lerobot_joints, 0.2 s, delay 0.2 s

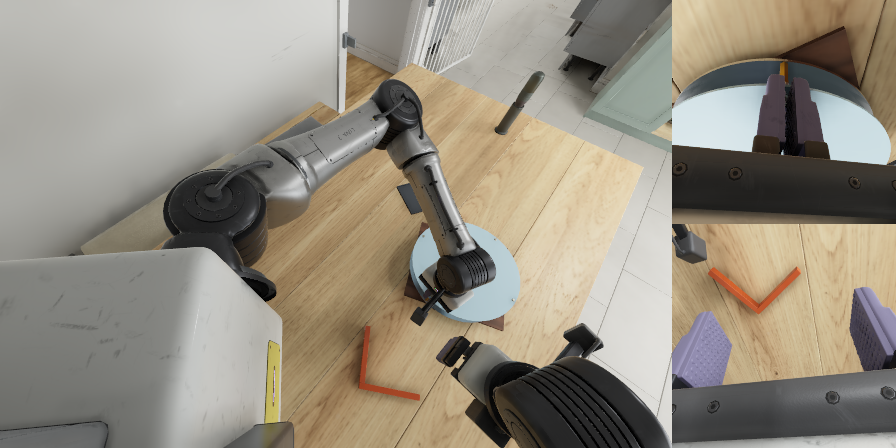R joints 83 14 -78 123 81 -98 67, 363 38 274, 13 11 -98, 64 -77 0, 94. L joints 78 48 -107 119 70 -72 -78, 412 207 65, -1 -1 -100, -47 88 0, 5. Torso joints 555. Base. Camera 165 66 688, 4 49 -87, 100 -8 0
{"right_j1.pos": 83.5, "right_j2.pos": 13.8, "right_j3.pos": -78.4, "right_j4.pos": 122.6, "right_j5.pos": 80.6, "right_j6.pos": -97.9, "right_j7.pos": 66.6, "right_grip.pos": 100, "left_j1.pos": 78.5, "left_j2.pos": 48.4, "left_j3.pos": -107.0, "left_j4.pos": 118.6, "left_j5.pos": 70.5, "left_j6.pos": -71.7, "left_j7.pos": -77.7, "left_grip.pos": 5, "t1.pos": 555.2, "forward.pos": 0.0, "left.pos": 0.0, "turn_left.pos": 0.0}

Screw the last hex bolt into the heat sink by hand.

{"right_j1.pos": 84.0, "right_j2.pos": 13.7, "right_j3.pos": -77.8, "right_j4.pos": 122.5, "right_j5.pos": 81.3, "right_j6.pos": -98.2, "right_j7.pos": 66.6, "right_grip.pos": 100, "left_j1.pos": 84.2, "left_j2.pos": 47.1, "left_j3.pos": -113.2, "left_j4.pos": 119.0, "left_j5.pos": 72.4, "left_j6.pos": -68.7, "left_j7.pos": -127.4, "left_grip.pos": 0, "t1.pos": 549.4, "forward.pos": 0.0, "left.pos": 0.0, "turn_left.pos": 0.0}
